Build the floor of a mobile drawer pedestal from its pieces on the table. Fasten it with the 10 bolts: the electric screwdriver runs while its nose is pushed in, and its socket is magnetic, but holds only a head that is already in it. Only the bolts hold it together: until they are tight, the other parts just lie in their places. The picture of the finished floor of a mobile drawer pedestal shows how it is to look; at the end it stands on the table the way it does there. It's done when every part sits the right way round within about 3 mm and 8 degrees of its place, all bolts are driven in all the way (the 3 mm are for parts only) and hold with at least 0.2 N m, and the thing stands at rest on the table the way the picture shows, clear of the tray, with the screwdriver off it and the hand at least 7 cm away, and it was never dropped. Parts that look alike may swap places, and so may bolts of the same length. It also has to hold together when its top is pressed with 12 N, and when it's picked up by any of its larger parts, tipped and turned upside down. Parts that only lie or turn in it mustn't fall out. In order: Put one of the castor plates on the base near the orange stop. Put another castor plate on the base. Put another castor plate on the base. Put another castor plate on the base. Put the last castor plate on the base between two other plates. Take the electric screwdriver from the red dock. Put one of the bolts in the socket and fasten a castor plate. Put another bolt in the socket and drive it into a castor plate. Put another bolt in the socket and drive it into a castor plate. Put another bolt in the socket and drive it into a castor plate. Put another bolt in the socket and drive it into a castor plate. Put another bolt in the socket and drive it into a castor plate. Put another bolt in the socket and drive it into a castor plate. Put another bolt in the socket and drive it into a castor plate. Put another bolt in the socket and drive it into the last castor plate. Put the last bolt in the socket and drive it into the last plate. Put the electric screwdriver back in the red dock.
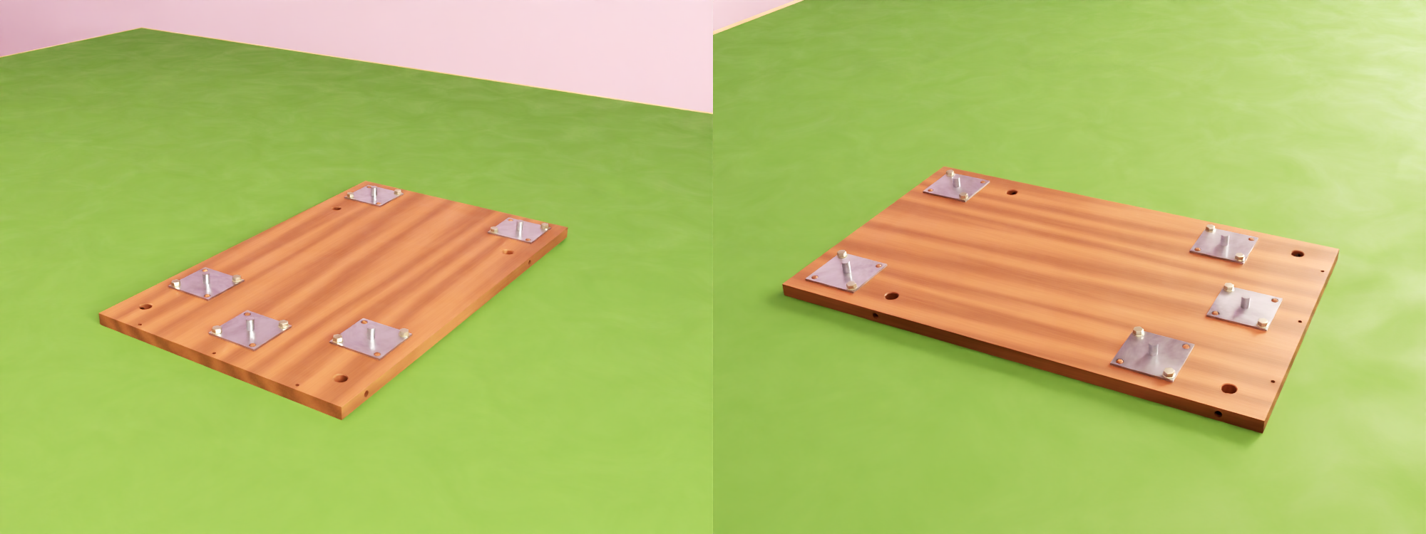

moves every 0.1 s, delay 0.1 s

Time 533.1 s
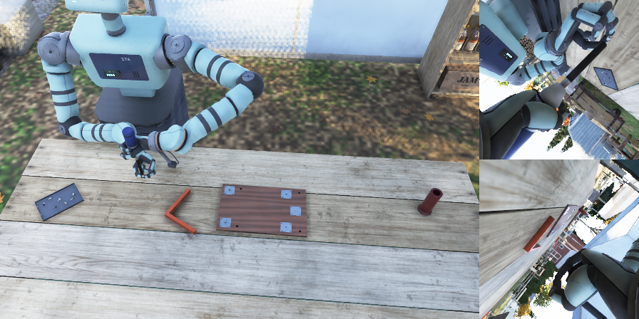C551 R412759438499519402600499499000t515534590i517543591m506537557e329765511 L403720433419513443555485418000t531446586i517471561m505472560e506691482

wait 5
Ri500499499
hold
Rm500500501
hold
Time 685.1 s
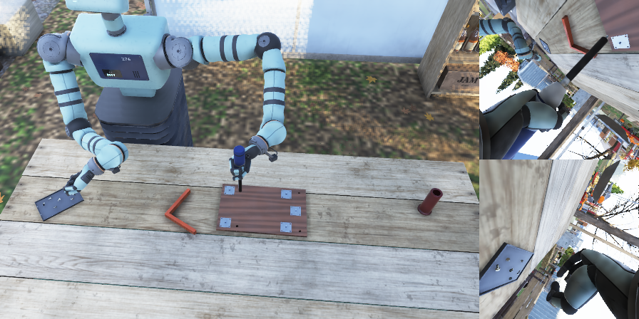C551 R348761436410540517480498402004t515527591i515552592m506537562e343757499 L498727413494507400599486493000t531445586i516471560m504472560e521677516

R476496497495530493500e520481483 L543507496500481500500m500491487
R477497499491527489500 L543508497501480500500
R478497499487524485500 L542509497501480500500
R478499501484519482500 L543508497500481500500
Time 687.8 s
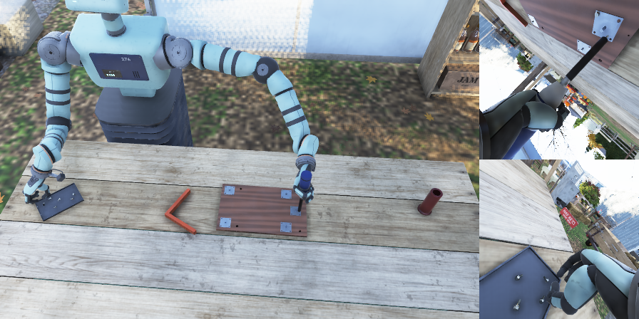C551 R322781432498600496420496440004t515527591i515552592m506537562e317764512 L556747407552507415585486551000t531445586i516471560m504472560e520694505

Li501493482
Lm500491487
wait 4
Lm501491487
hold
hold
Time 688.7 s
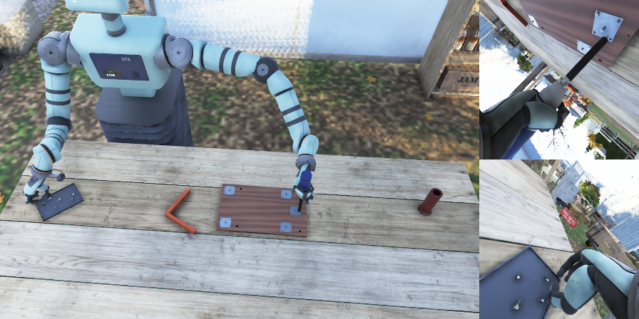C551 R322781432498600496420496440004t515527591i515552592m506537562e317764512 L556747407552507415585486551000t531445586i516471560m505472560e520694505

hold
hold
hold
Lm500491487
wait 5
Lt498492494
hold
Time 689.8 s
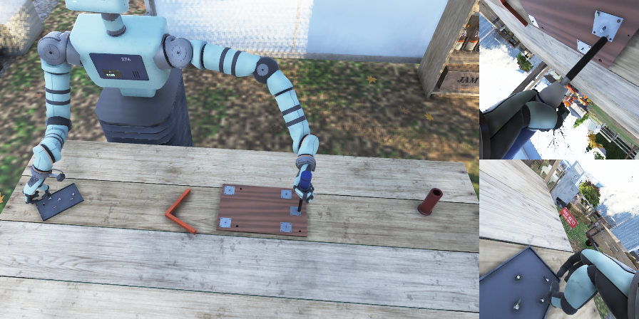C551 R322781432498600496420496440004t515527591i515552592m506537562e317764512 L556747407552507415585486551000t531445585i516471560m505472560e520694505

hold
Lt498492495m499491487
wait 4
Lm500491487
hold
hold
hold
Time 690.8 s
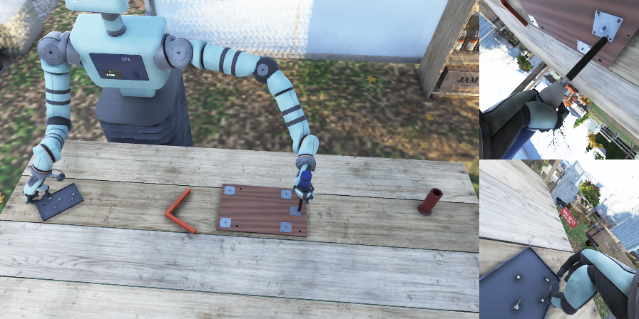C551 R322781432498600496420496440004t515527591i515552592m506537562e317764512 L556747407552507415585486551000t531445585i516471560m504472560e520694505

Lm501491487
hold
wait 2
L499497499t497492495
L501498496
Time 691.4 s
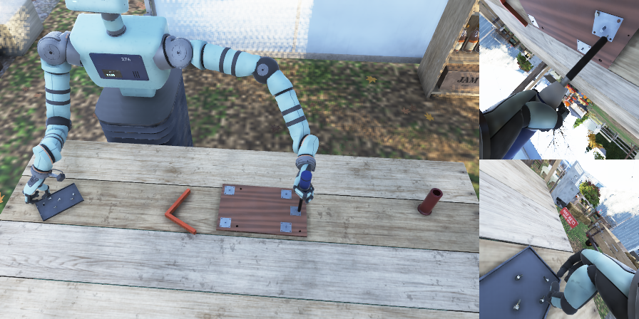C551 R322781432498600496420496440004t515527591i515552592m506537562e317764512 L556747407552507415585486551000t531445585i516471560m505472560e520694505

L501499496
L500498498
L499498500m500491487
L498499501
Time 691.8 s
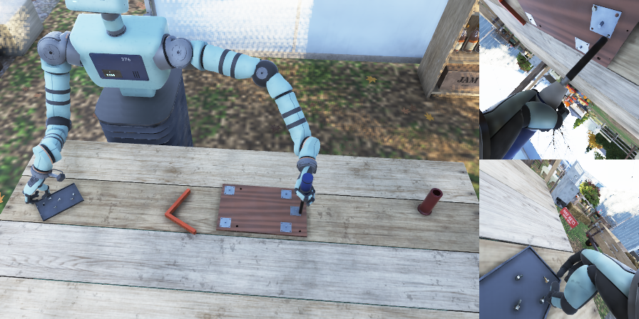C551 R322781432498600496420496440004t515527591i515552592m506537562e317764512 L557747405552507415585486551000t530445585i516471560m505472560e519696504

L498499501i502493483
hold
L499499501t498492495
L498499502
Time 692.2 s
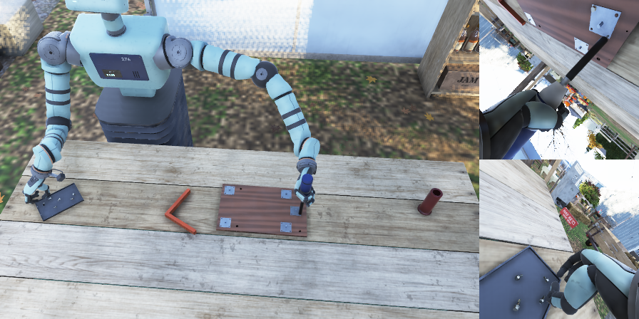C551 R322781432498600496420496440004t515527591i515552592m506537562e317764513 L557748405552507415585486551000t530445585i517471560m505472560e519696503

L498498502m499491487
hold
Li501493483
hold
hold
hold
Lm500491487
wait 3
L499498502
Lm501491487
L498499502
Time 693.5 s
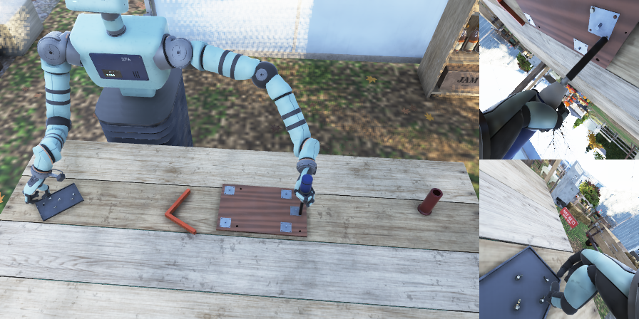C551 R322781432498600496420496440004t515527591i515552592m506537562e317764513 L557749405552507415585486551000t531445585i516471560m504472560e519697503

L498500502
L498500502
L498502502
L499503501
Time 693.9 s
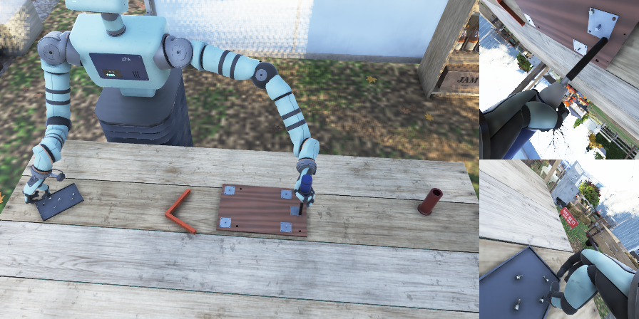C551 R322781432498600496420496440004t515527591i515552592m506537562e317764512 L557749405552507415585486551000t531445585i516471560m505472560e519697503

hold
hold
L499501502
hold
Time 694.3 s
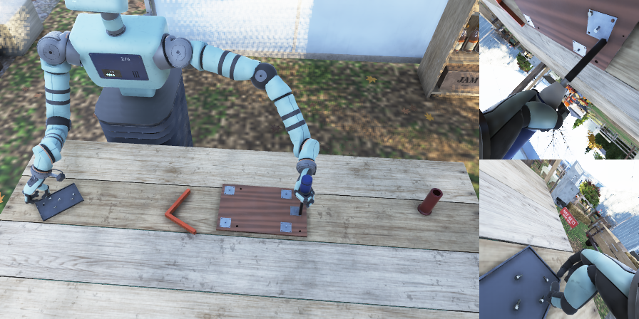C551 R322781432498600496420496440004t515527591i515552592m506537562e317764512 L557750405552508415585486551000t531445585i516471560m505472560e519698503

L498501501m500490488
L498502501
hold
L499501500
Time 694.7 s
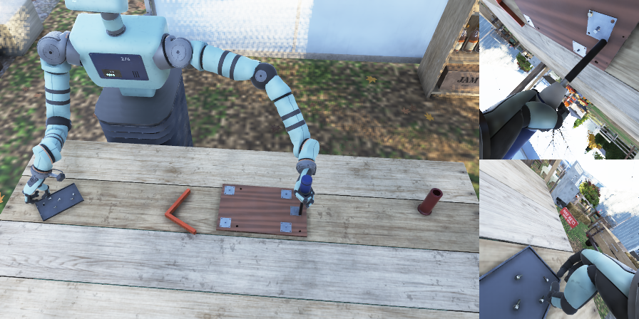C551 R322781432498600496420496440004t515527591i515552592m506537562e317764512 L557750405552508415585486551000t530445586i516471560m505472560e519698502

hold
L498501501m500491487
L498501502
L499501502
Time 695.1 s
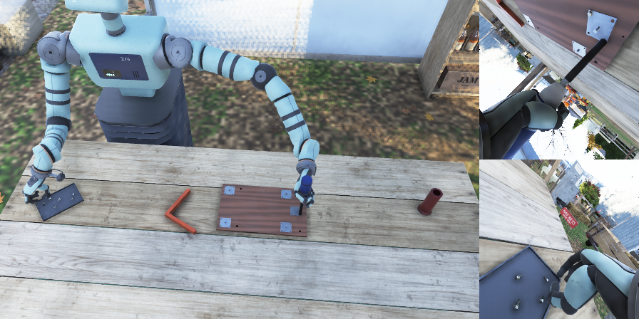C551 R322781432498600496420496440004t515527591i515552592m506537562e317764512 L557750405552508415585486551000t530445586i516471560m505472560e519698502

hold
hold
L499502501
hold
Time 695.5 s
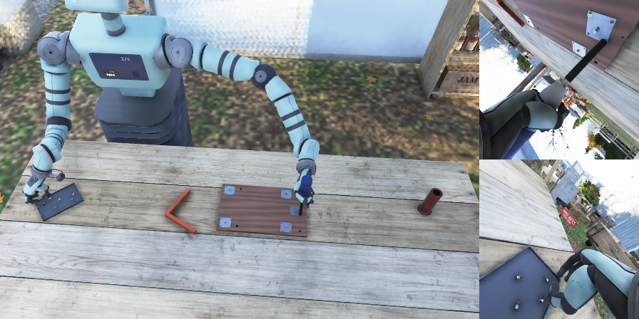C551 R322781432498600496420496440004t515527591i515552592m506537562e317764512 L557750405552508415585486551000t530445586i516471560m505472560e519698502

hold
hold
hold
L498502501
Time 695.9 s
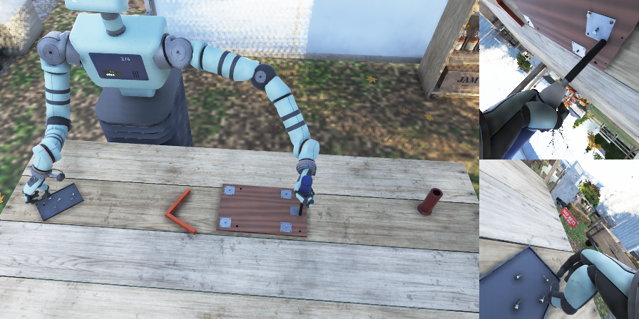C551 R322781432498600496420496440004t515527591i515552592m506537562e317764512 L557750405552508415585486551000t530445586i516471560m505472560e519699502

hold
hold
hold
hold
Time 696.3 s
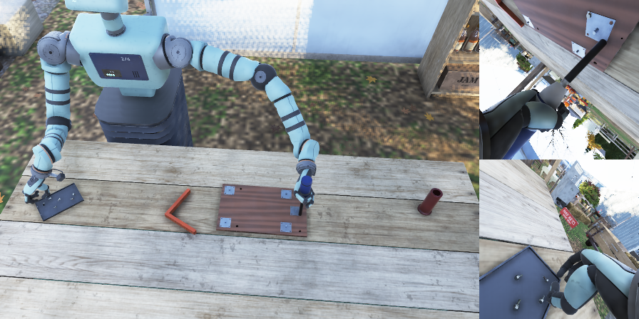C551 R322781432498600496420496440004t515527591i515552592m506537562e317764512 L557751405552508415585486551000t530445586i516471560m505472560e519699502

hold
hold
hold
hold
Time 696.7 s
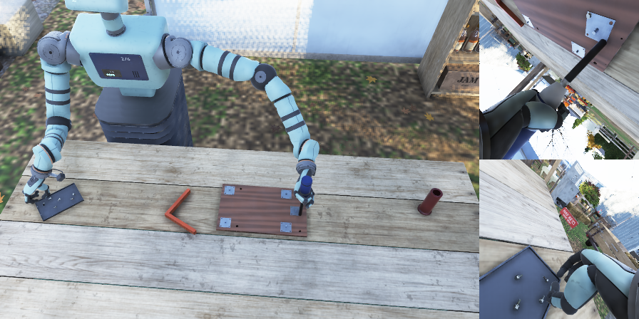C551 R322781432498600496420496440004t515527591i515552592m506537562e317764512 L557751405553508415585486551000t530445586i516471560m505472560e519699502

hold
hold
hold
hold
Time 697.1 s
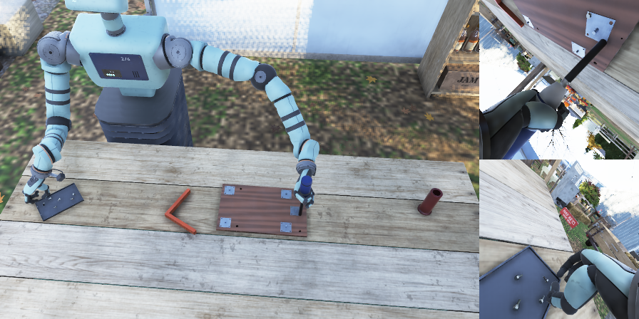C551 R322781432498600496420496440004t515527591i515552592m506537562e317764512 L557751405552508415585486551000t530445586i516471560m505472560e519699502

L497500497503500499500
L496500492507501497500
L494501487511501496500
L492503484515500494500
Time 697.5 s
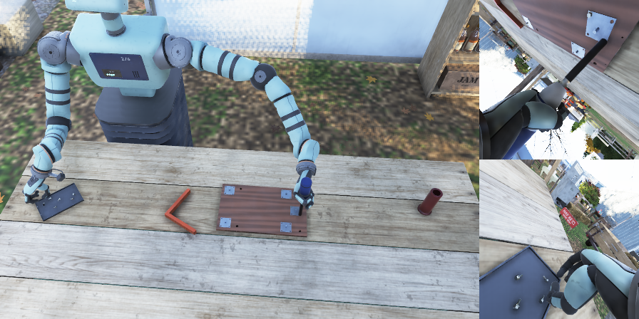C551 R322781432498600496420496440004t515527591i515552592m506537562e317764512 L556751403552511415585482550000t530445586i516471560m505472560e518698501

L492505484517500493500
L493506485517500494500m500490488
L494504488513499495500
L496501493508499496500t499492495
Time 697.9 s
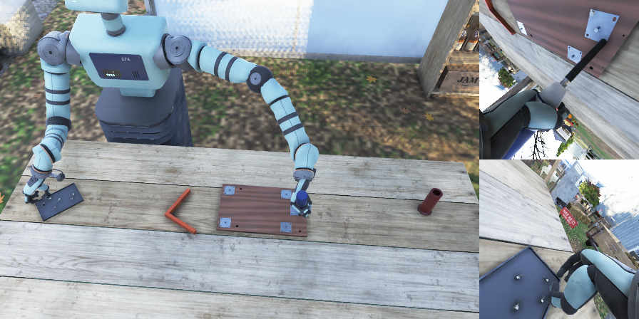C551 R322781432498600496420496440004t515527591i515552592m506537562e317764512 L553754396553527420582462542000t530445586i516471560m505472560e514695493

L499496501502500499500
L501490508496500502500
L502485515490500504500i501493482
L502483522484500506500
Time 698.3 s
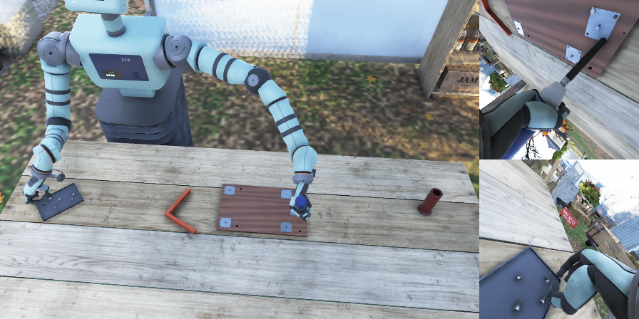C551 R322781432498600496420496440004t515527591i515552592m506537562e317764513 L553753396555528421582461543000t531445586i517471560m505472560e515693495

L502484525482501507500
L503486524482501506500
L503489518485500505500
L503493512490500504500
